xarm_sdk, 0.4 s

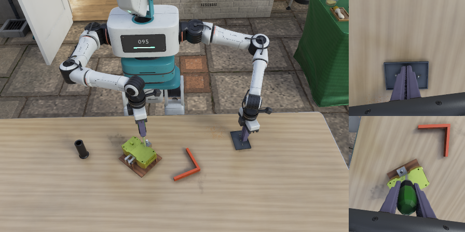R 486 -6 199, 1 0 -100, 97 23 1, 32. L 404 481 17, 0 0 -100, 97 23 0, 2. Base. Camera 1278 155 1173, -67 -2 -75, 1 100 -3
right.set_servo_cartesian([486.4, -6.2, 199.1, 179.5, 0.2, 103.2])
right.set_gripper_position(214)
left.set_servo_cartesian([403.9, 481.1, 16.6, 179.9, -0.2, 103.5])
left.set_gripper_position(12)
base.move(0.0, 0.0, 0.0)

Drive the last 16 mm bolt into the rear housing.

right.set_servo_cartesian([486.6, -5.9, 198.6, 179.6, 0.0, 103.2])
right.set_gripper_position(2)
left.set_servo_cartesian([407.6, 463.7, 55.4, 180.8, 3.5, 102.9])
left.set_gripper_position(17)
base.move(0.2, 0.1, 0.0)
